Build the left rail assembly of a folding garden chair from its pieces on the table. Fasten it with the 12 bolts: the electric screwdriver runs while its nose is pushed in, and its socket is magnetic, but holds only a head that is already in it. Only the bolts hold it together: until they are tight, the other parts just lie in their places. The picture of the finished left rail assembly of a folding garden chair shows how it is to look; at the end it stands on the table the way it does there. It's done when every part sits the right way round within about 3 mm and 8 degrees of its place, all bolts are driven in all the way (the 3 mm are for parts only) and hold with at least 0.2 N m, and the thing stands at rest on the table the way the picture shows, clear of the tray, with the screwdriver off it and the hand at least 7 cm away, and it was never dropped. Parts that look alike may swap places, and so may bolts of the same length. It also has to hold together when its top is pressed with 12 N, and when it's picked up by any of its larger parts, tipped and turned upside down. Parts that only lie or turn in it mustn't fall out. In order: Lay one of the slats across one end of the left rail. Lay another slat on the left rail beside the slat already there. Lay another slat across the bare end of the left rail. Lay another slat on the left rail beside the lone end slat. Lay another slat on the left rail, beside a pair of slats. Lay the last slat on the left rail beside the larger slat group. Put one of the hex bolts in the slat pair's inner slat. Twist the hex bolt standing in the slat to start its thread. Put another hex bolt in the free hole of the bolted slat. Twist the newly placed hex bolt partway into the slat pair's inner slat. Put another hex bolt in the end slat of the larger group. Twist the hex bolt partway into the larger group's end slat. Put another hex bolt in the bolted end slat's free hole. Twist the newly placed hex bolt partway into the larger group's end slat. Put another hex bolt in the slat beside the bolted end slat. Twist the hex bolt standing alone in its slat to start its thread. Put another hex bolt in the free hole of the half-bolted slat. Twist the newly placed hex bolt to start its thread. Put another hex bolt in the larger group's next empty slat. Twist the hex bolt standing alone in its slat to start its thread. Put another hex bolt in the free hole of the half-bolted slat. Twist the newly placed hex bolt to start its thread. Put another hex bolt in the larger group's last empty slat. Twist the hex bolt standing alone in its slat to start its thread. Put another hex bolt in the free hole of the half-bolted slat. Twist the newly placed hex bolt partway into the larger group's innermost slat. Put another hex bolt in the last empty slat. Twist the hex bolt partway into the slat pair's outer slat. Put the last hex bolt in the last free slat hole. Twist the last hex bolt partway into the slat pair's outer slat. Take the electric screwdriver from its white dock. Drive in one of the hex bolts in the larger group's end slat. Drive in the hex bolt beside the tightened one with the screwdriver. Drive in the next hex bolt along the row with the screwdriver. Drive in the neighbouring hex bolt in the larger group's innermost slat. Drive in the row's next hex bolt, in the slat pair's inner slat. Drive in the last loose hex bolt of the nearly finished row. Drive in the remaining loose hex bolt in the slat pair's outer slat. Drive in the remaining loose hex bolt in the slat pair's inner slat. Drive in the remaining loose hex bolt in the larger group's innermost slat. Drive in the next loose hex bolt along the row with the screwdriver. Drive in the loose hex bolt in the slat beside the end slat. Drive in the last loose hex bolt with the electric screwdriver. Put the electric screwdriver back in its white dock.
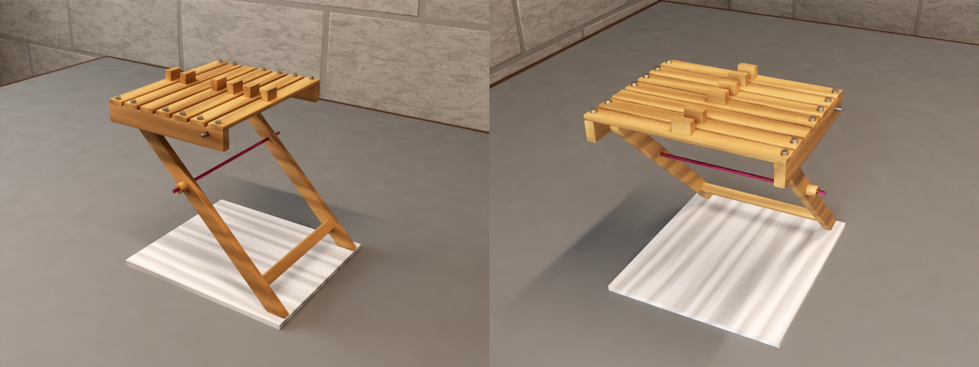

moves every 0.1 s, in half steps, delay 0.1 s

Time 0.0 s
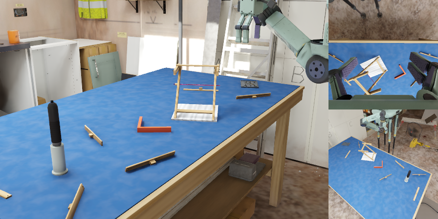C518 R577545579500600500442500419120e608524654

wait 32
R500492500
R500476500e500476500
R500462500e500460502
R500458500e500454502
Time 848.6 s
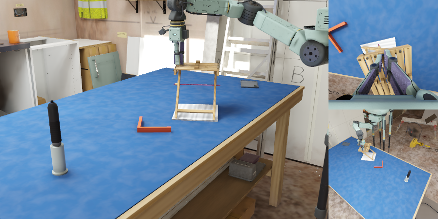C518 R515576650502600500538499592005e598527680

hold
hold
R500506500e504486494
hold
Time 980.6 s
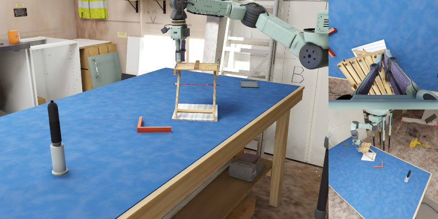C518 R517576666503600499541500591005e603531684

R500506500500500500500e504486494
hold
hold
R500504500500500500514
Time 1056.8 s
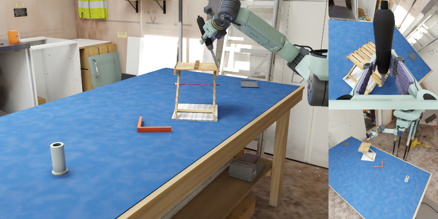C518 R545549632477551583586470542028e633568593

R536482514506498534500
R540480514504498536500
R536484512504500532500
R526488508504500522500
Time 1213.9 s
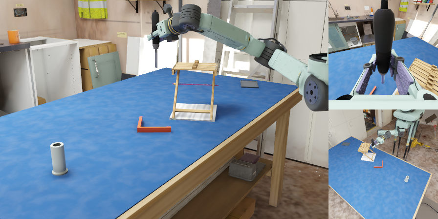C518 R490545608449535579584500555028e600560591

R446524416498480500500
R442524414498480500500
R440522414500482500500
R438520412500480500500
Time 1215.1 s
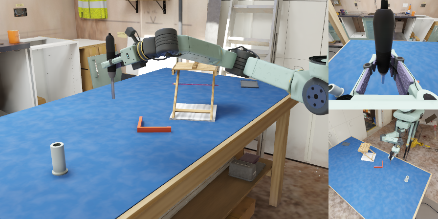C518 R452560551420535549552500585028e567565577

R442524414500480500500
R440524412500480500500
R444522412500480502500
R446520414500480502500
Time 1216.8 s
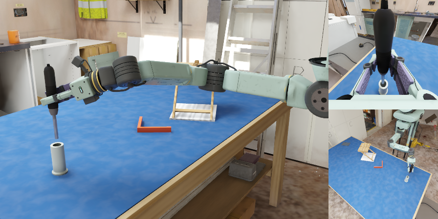C518 R419574502408535516517500599028e542571551

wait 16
R500502500
R498504500
R498512500
R498522500
R498536502502500500500
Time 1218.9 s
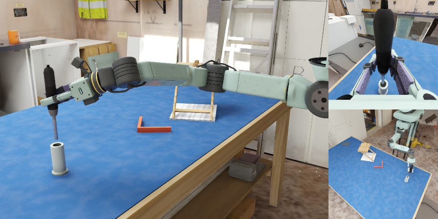C518 R419575502408535516517500599028e542572551

R498548504
R498554502
R498554500
R500550500
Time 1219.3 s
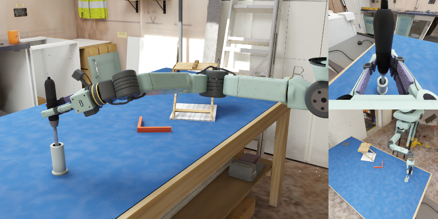C518 R418586502408535516517499599028e542579551

R500546500
R500536500
R500528500
R502518500
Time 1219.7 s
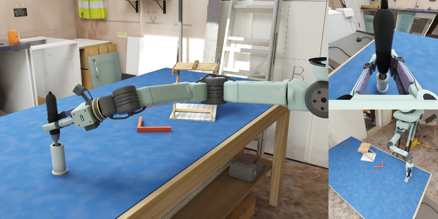C518 R418595502408535516517499599028e543584551

R502512500
R500506500
hold
hold
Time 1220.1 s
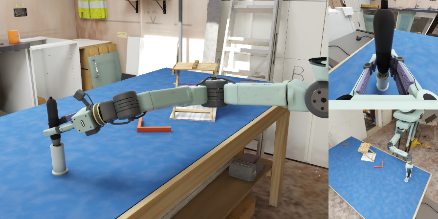C518 R418598502408535516517499599028e543585551

hold
R502498500
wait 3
R500500500
R500504500
R500506500
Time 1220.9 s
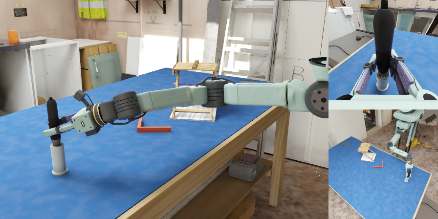C518 R418598502408535516517499599028e543585551

R500506500e500496500
R500506500
R500506500
R498510500
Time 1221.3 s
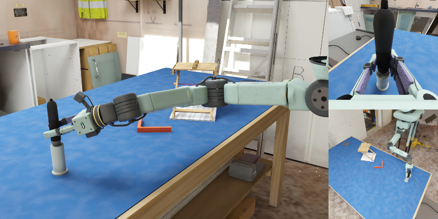C518 R418600502408535516517499599028e543585551

R498496500
hold
hold
hold
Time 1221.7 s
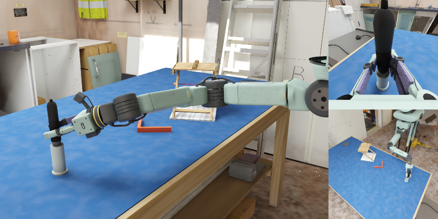C518 R418600502408535516517499599028e543585551

R500498500
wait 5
R498500500500500500530
hold
hold
hold
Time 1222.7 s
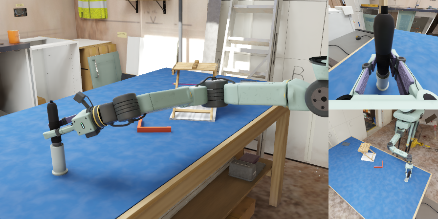C518 R418599502408535516517499599037e543585551

hold
hold
hold
R506500500
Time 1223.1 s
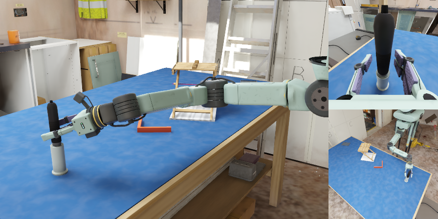C518 R418599502408535516517499599059e543585551

R512498500
R522496498
R532494494
R544490492
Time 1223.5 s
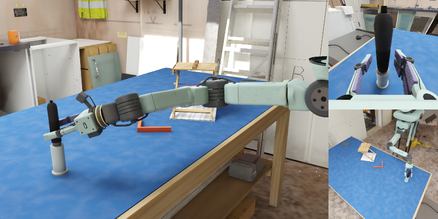C518 R421599502408535516517499599059e544586553

R550482490
R550466492
R546450492e510470518
R534440496
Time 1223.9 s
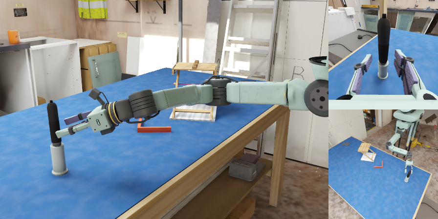C518 R430595500408535516517499599059e547585557

R522434498
R512446498
R506462498
R504478498
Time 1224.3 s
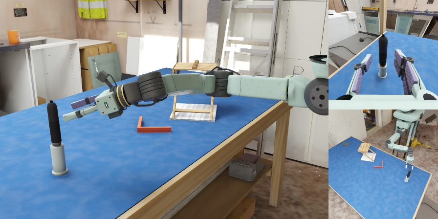C518 R436583499408535516517499599059e548578559

hold
hold
hold
hold
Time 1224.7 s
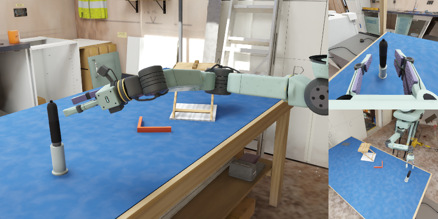C518 R436580499408535516517499599059e547577559

hold
hold
hold
hold
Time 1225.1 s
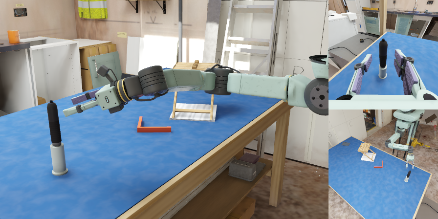C518 R436580499408535516517499599059e547577559

hold
hold
hold
hold
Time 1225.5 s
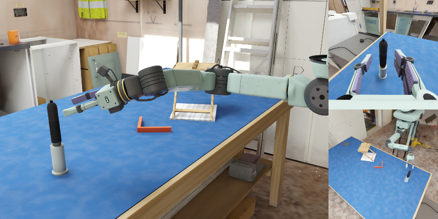C518 R436580499408535516517499599059e547577559

done
